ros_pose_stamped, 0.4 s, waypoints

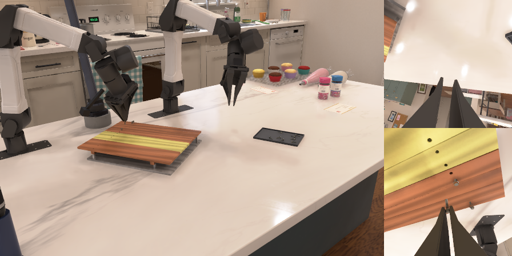R 225 7 845, -13 47 -87, -96 -28 0, 6. L 422 308 882, 47 -47 -75, 60 79 -13, 13. Camera 1176 -420 1209, -75 55 -37, 60 80 -3
right_pose: {position: {x: 0.2251, y: 0.0069, z: 0.8450}, orientation: {x: -0.772, y: 0.582, z: 0.202, w: 0.154}}
right_gripper: {position: 0.0059}
left_pose: {position: {x: 0.4215, y: 0.3077, z: 0.8823}, orientation: {x: 0.279, y: 0.892, z: -0.168, w: 0.313}}
left_gripper: {position: 0.0129}

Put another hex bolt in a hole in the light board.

right_pose: {position: {x: 0.2198, y: -0.0098, z: 0.8299}, orientation: {x: -0.775, y: 0.589, z: 0.181, w: 0.139}}
right_gripper: {position: 0.0000}
left_pose: {position: {x: 0.4839, y: 0.3526, z: 0.8445}, orientation: {x: 0.212, y: 0.935, z: -0.114, w: 0.259}}
left_gripper: {position: 0.0133}
